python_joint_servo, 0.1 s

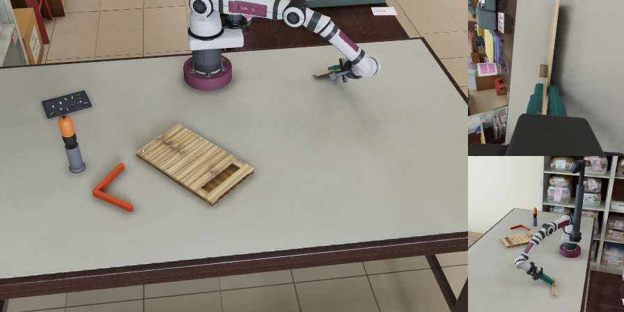R joints -63 82 44 -2 118 -93, 52 435 21, -79 -21 -57, 55 15 -82, 9. Camera 1654 -99 1130, -73 8 -67, 12 99 -1
arm.servo_j([-1.106, 1.434, 0.769, -0.027, 2.058, -1.615])
arm.gripper.move(0.009)

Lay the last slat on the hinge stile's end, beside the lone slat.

arm.servo_j([-1.101, 1.441, 0.741, -0.044, 2.086, -1.621])
